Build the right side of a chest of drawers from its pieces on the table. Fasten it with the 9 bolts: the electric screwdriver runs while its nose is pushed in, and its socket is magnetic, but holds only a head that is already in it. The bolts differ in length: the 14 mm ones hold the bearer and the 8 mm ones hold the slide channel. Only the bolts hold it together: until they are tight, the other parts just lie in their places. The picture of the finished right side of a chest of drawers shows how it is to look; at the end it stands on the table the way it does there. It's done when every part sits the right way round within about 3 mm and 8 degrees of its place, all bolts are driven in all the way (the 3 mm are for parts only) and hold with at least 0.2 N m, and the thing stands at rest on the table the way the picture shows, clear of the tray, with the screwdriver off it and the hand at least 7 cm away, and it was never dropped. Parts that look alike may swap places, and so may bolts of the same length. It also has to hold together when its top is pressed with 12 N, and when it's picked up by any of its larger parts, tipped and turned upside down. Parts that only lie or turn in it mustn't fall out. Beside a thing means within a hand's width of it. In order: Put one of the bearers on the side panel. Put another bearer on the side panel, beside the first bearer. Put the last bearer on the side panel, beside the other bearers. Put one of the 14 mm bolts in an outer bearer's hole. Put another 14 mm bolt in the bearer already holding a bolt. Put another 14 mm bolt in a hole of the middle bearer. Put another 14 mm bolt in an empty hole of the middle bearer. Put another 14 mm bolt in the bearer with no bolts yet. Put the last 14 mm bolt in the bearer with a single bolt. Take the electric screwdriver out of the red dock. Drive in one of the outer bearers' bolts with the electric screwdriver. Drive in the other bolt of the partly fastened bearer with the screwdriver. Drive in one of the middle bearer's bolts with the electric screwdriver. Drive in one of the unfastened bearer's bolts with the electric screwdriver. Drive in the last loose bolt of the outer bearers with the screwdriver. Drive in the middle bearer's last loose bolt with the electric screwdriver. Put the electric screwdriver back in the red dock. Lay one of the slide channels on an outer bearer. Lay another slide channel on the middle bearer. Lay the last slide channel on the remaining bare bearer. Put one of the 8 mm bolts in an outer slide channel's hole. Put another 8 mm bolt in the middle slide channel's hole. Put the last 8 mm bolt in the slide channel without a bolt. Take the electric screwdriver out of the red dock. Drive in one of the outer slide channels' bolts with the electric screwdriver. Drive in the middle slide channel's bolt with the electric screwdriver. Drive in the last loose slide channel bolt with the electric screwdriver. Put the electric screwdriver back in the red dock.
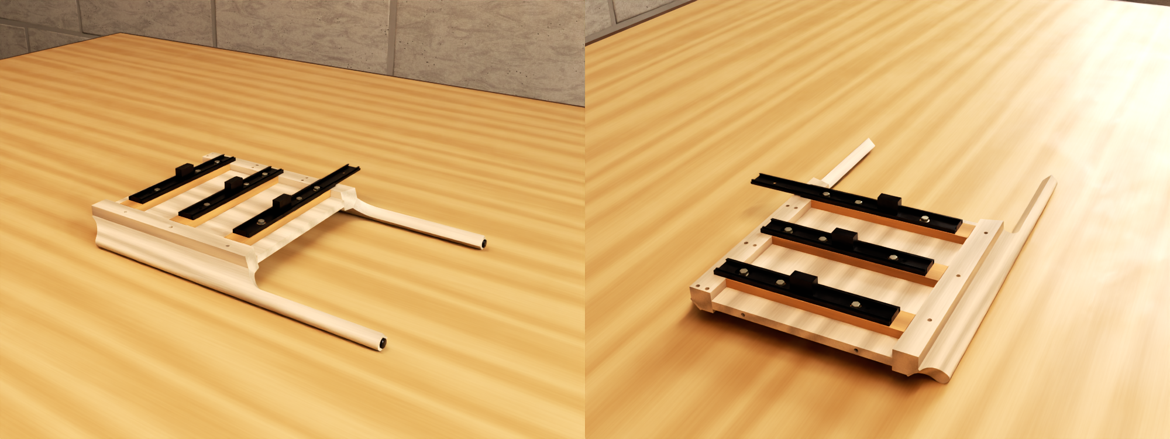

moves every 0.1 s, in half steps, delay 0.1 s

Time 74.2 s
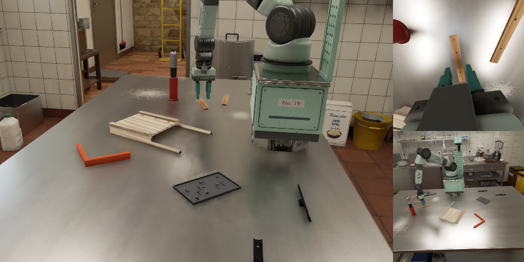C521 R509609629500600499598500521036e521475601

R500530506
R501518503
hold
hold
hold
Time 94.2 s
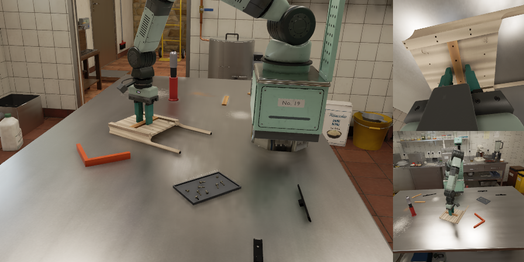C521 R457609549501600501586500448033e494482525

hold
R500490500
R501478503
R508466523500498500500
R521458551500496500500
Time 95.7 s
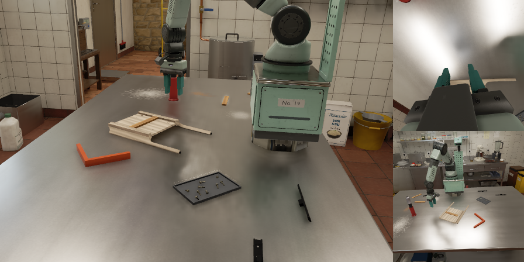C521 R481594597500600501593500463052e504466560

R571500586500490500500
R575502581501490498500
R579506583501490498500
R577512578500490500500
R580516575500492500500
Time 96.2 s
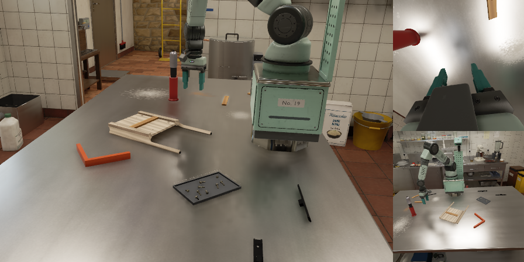C521 R500595619501600500596500472060e513465580

R582518571500492500500
R583520567500490500500
R586522564500490500500
R585526557500492500500
R579530551500492500500
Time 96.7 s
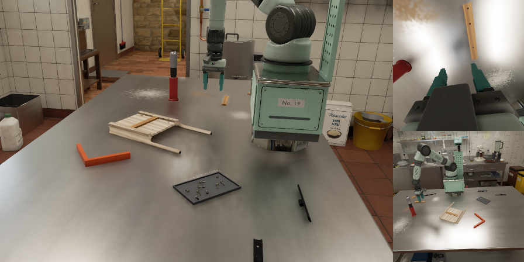C521 R522600637500600500598500480060e527468599

R560528539500494500500
R541520527500496500500
R520512514
R506504507
hold
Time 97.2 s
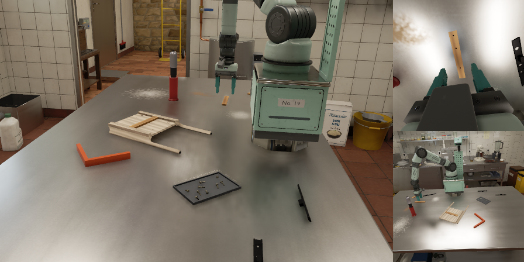C521 R534606645500600500599500484060e536473610

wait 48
R500502500500500500476
R502512505500498500500
R505524510
R504536517
R505540519
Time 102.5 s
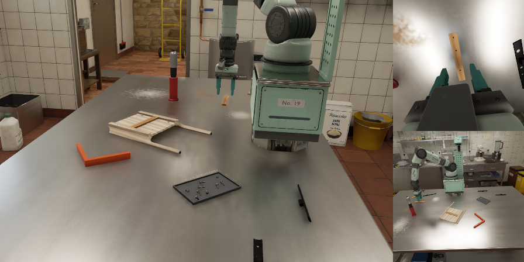C521 R534608646500600500599500485046e536475612

R506536513
R502524505
R498512499502498501500
hold
R500500500500500500500
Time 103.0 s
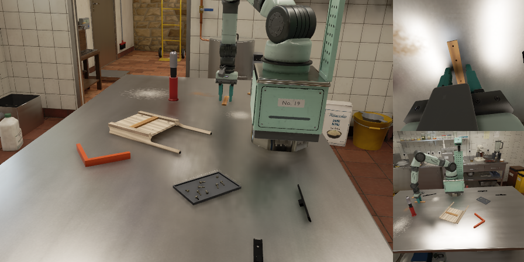C521 R535616649500600500599500485036e537482616

hold
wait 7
R500500500500500500464
hold
hold
hold
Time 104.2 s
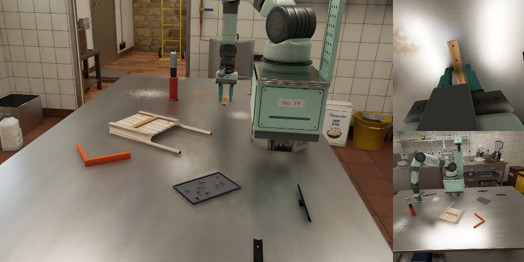C521 R535616649500600500599500485030e537482616

hold
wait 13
R500498500
R500486500
R494474498
R474460483500502500500
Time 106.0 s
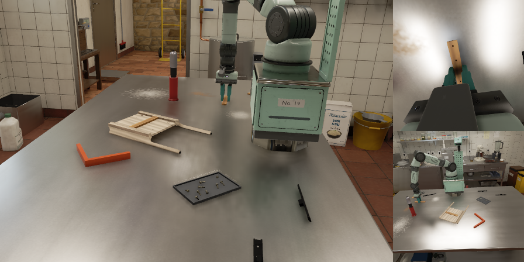C521 R535615649500600500599500485019e537481616

R450448469501504498500
R433446458499506497500
R421450449499508497500
R421458443501510498500
R420464436501508498500
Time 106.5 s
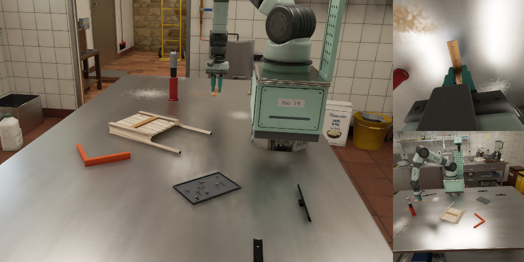C521 R522602640501600500598499481019e527471603

R424468431500508500500
R428472426500508500500
R430474421501510498500
R435478419501510498500
R437482415501508498500
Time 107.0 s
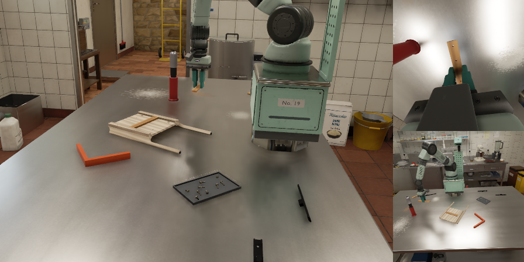C521 R502594621502600501596498473019e514465582

R437486409500508500500
R440492407500508500500
R441496404502510501500
R448500404503510499500
R451502406503508499500
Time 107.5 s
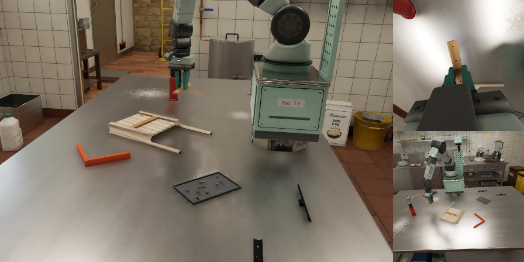C521 R486591598503600502594498465019e507462560

R455508403500508500500
R459514398500510500500
R466520396502510501500
R470524396502508501500
R475528395502508501500
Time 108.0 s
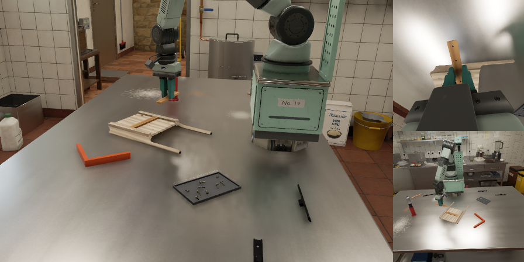C521 R475593572504600503590498457019e502465539

R480532398502510501500
R486538404502508501500
R491542419502506501500
R494532444502506501500
R497520464
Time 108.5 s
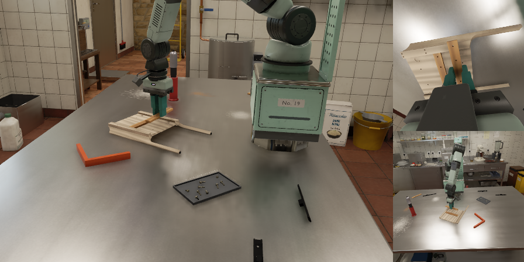C521 R470601548504600505587499451019e500472520

R500510483
R500504494
hold
hold
hold
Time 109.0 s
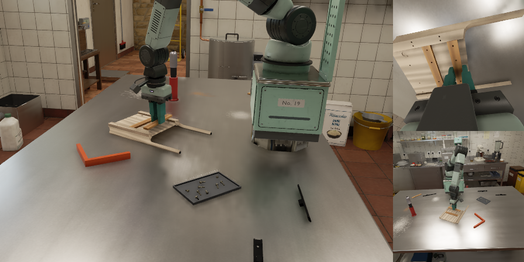C521 R470605542504600506586500449019e500475517

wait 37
R500504500
R500508500499502502500
R501510498
R500510500
R500506500
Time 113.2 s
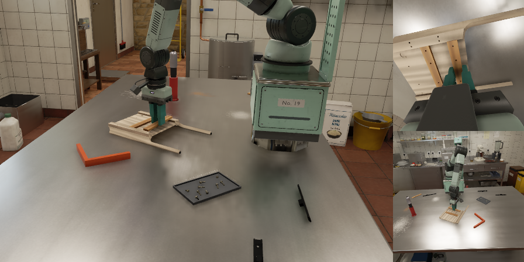C521 R470607541503600505586500448019e499475518

R499502497
R500500496
R499500497
R499502497497500501500
R497504497494500504500
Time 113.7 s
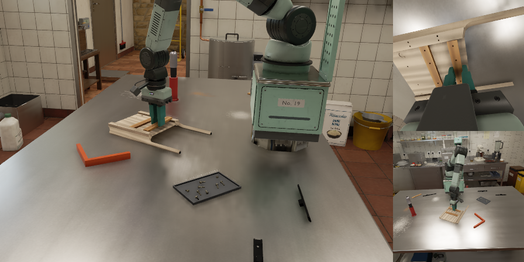C521 R470607541503600505586500448019e499476517

R499506497491500505500
R499506497492500503500
R498504499495500502500
R498504499
R500506500
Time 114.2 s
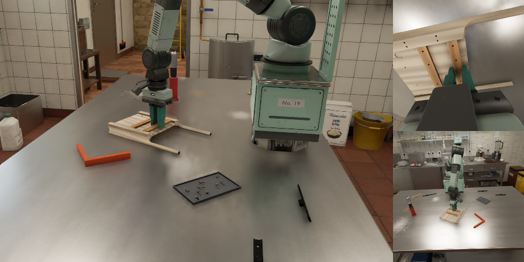C521 R470609541500600500586500448019e497475525

R500506500
R500508500
R500510500
R500500500
hold
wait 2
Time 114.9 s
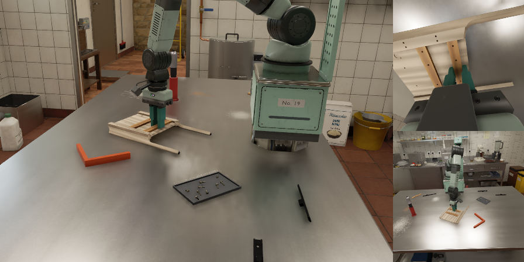C521 R470609541500600500586500448019e497475525

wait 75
R500500500500500500514
R500500500500500500511
hold
hold
hold
R500492500
R500480500
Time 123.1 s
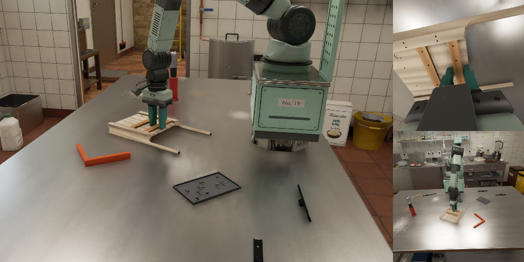C521 R470609541500600500586500448030e497475525

R496468520500496500500
R494462554500488500500
R495464584500484500500
R498468603500480500500
R504476609500478500500
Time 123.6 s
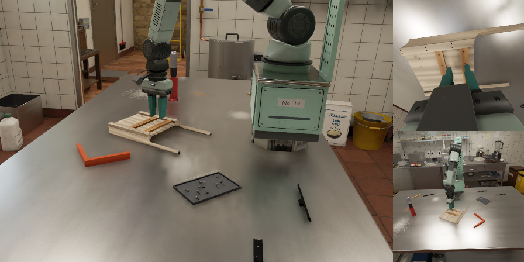C521 R469601550500600500589500454030e500470531

R510482611502476501500
R517486610502476501500
R522488608500478500500
R528488610501478498500
R533488608501478498530
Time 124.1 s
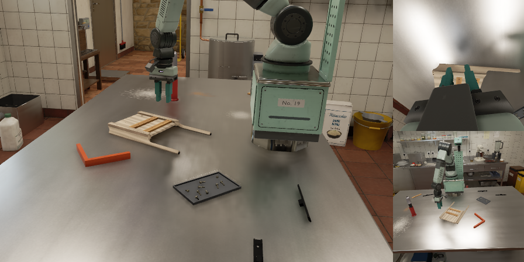C521 R472597579499600500597501474030e501467552

R538490605500478500500
R545494604500478500500
R550496602502478501500
R554498597502478501500
R561498597500478500500
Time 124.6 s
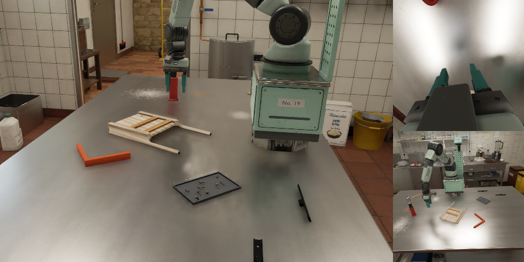C521 R482594607500600500600500494060e508466573

R567502593500478500500
R571502588500478500500
R574502581501478498500
R579502578501478498500
R586504577500480500500
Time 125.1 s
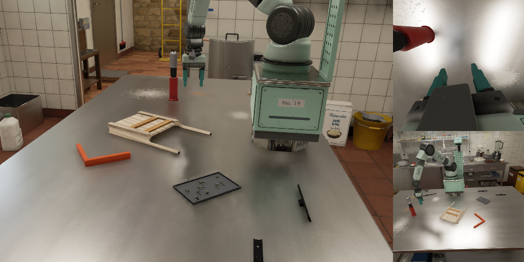C521 R499594631500600500599500515060e519467591

R590506572500480500500
R592508566502480501500
R597510564502478501500
R598510558500478500500
R600512552500480500500
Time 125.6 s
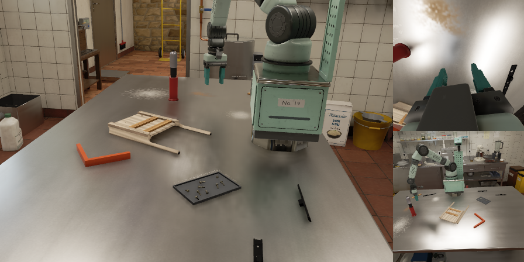C521 R523596650499600500594501534060e536469607

R600514546500480500500
R604514541501480498500
R606512536501480498500
R610512533500480500500
R607516529500480500500
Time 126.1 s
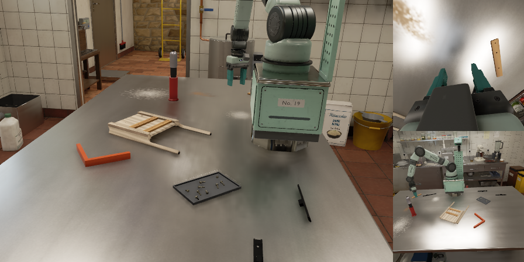C521 R550600662500600500586500551060e555472617

R603520521500482500500
R595522516500484500500
R579520512500486500500
R549514506500490500500
R527508502
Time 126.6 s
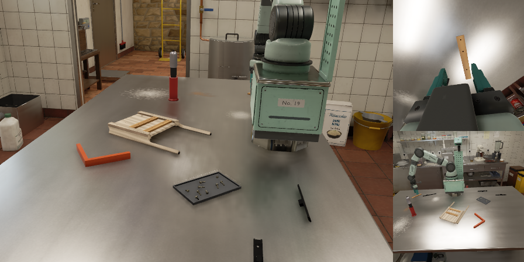C521 R576605667499600499577501564060e574478623

hold
hold
R500500500
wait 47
R500500500500498500476
R499506504
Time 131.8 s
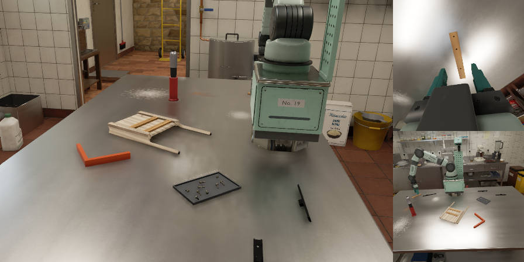C521 R579606668500600499576501566060e577478623

R496518509
R493532512501500498500
R492540514503498499500
R495540513
R499532508
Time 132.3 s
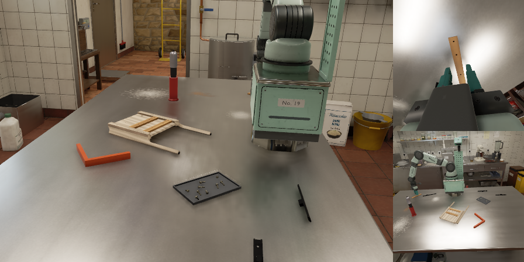C521 R578612670500600500575500567036e576484626

R499518504
R500508500
hold
hold
hold
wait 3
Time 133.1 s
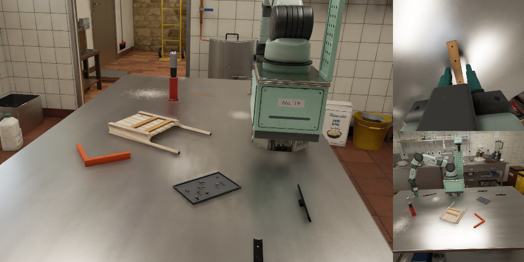C521 R578616671500600500574500567036e576488628

hold
hold
hold
R500500500500500500464
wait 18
R498496499
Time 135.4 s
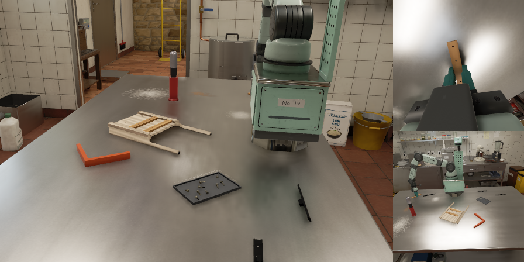C521 R578616671500600500574500567019e576488628

R498484499
R488470497499502497500
R469454492500508494500
R445444487502512490500
R427442478503516488500
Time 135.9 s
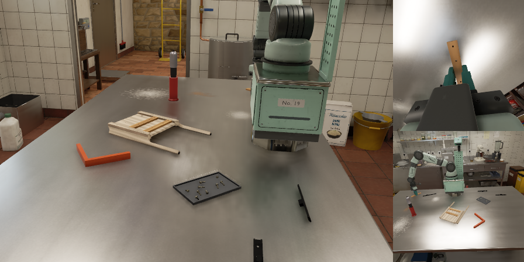C521 R573608670503600501577497564019e571483625

R417448471503518488500
R411452469503520488500
R410456467504520489500
R409460464506520490500
R408464461508520490500
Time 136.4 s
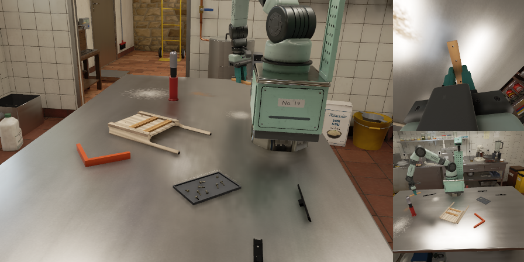C521 R551595662514599503586487550019e546472614

R405466458509520493500
R405468456511520494500
R402472455510520495500
R401476452510520495500
R404480449512520498500
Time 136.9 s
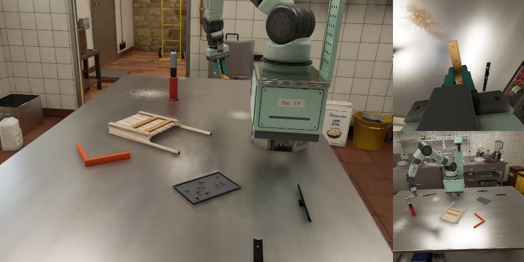C521 R526587650521597509592478531019e524467596

R410484445511520500500
R413486442512520503500
R411488437512520503500
R416492435511518504500
R419496432509518506500
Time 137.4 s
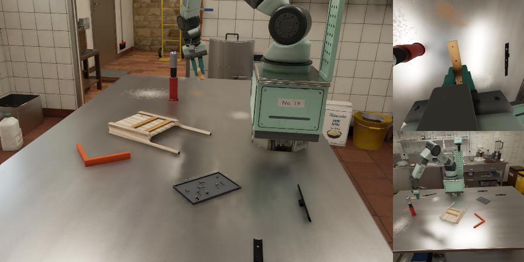C521 R502583635522596516596476511019e509466576

R421500428508520507500
R420502425507520509500
R422504424507520509500
R425508423507518509500
R423512418505520510500
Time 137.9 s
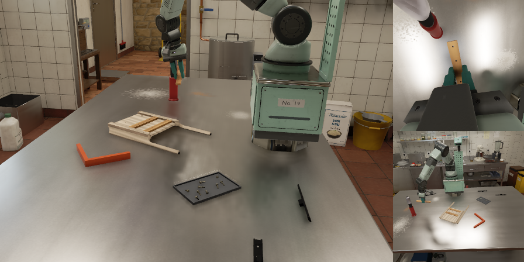C521 R482583616519596519598483492019e501468557

R425514417504520512500
R429518414501520513500
R435520414499520513500
R438524413497520512500
R440528412496520511500
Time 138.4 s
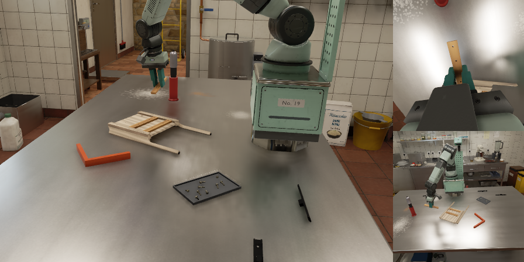C521 R463588593512598518596493474019e497473541

R445532411494520510500
R450536414494520510500
R453540413492520510500
R454542415491520507500
R461544424491518505500
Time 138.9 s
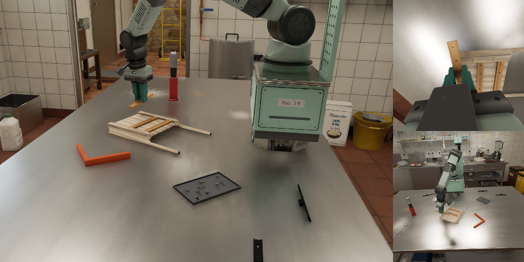C521 R450597570506599511590499457019e493480530

R468542434491514505500
R480530458494508504500
R488518476497506503500
R494508489
hold
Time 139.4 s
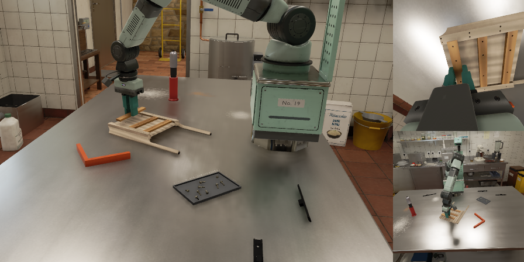C521 R443605558504600506585500448019e491488526

R500500500
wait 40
R499504497
R499510497
R499512497498500499500
R500512500
R501508498
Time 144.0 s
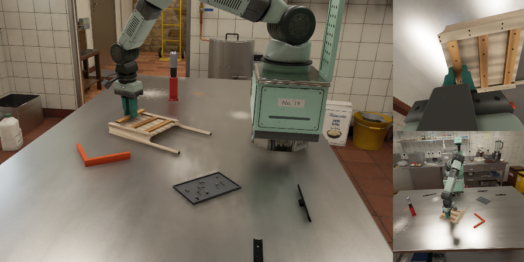C521 R443607557504600505585499448019e490490526

R499504497
hold
R499500497
R499500497497498501500
R497502497494498504500
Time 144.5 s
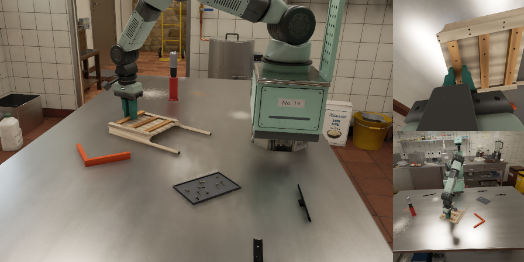C521 R443608557504600505585499448019e490490526

R496504499493500506500
R496504499493500506500
R498506499
R501506498497500501500
R501506498
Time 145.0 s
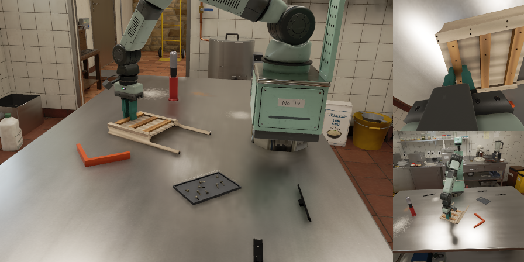C521 R443609557501600500586500449019e490489530

R500506500
R500508500
R501510498
hold
R500500500
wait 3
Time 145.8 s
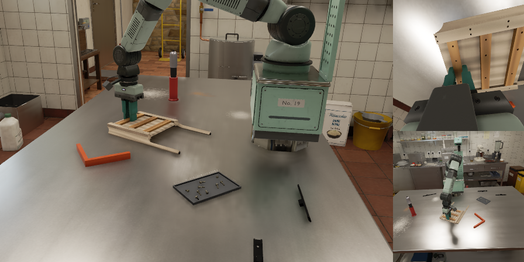C521 R443610556500600500586500449019e489489530

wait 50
R500500500500500500515
R500500500500500500511
hold
hold
R500496500
R501486498
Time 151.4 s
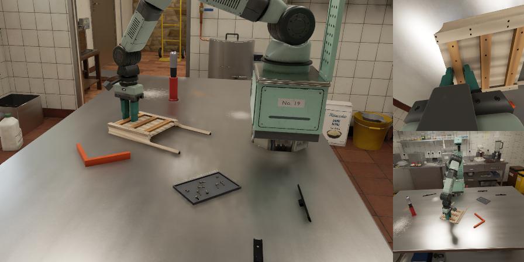C521 R443610557500600500586500449030e489490530

R503474493500498500500
R512466468497492501500
R522464440495486502500
R530470417495480502500
R537476405495476502500
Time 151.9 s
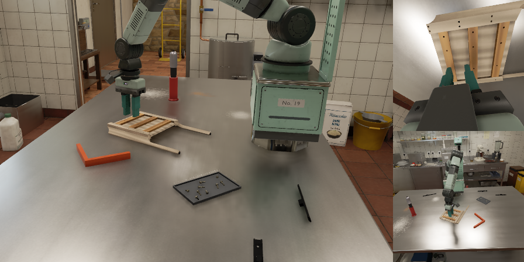C521 R446602548499600498589500455030e493482527

R544482399494476504500
R546486400492476503500
R550486401493476502500
R552486402493476502540
R551488404491476501540
